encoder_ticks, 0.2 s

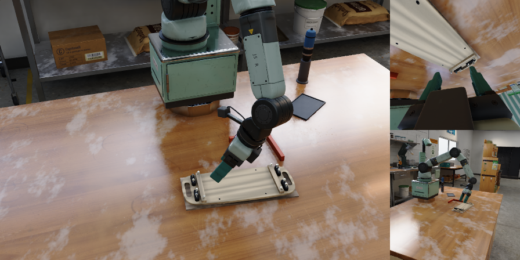R joints -7 57 -1 93 -26 52 -22, 459 -61 850, -27 -40 -88, 76 -65 6, 70. Camera 1178 -361 1541, -77 24 -59, 30 95 0
1968,2697,2037,3104,1749,2645,1801,70

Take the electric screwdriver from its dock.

1908,2622,2029,3213,1758,2601,1891,70
